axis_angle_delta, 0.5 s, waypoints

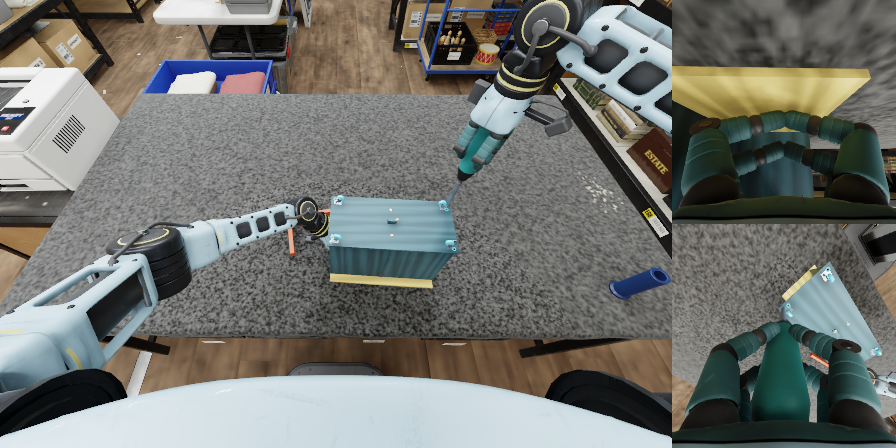R 489 -254 1096, 1 0 -100, -70 71 -1, 8, tips 21 -11 128, 19 13 129, -19 6 128, -19 -9 128. L 465 -61 773, -4 -66 -75, 100 -6 0, 0, tips 19 6 106, 19 -5 106, -19 -6 108, -19 6 108. Base. Head 0 58. Camera 120 -1 1453, 53 0 -85, 0 -100 0

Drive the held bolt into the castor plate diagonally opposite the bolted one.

right position: 0.1 -0.1 0.1; rotation: 0.84 0.54 -0.05 0.2; gripper: 0.0; thumb: -0.2 2.1 -1.1; index: 0.0 -3.3 -2.2; middle: 0.0 -2.7 -2.0; ring: 0.0 2.9 -2.1
left position: -0.1 0.1 -0.6; rotation: -0.82 0.57 0.03 0.4; thumb: 0.0 -0.2 0.0; index: 0.0 0.4 -0.1; middle: 0.0 0.4 -0.3; ring: 0.0 -0.4 -0.3
base: 0.0 0.0 0.0
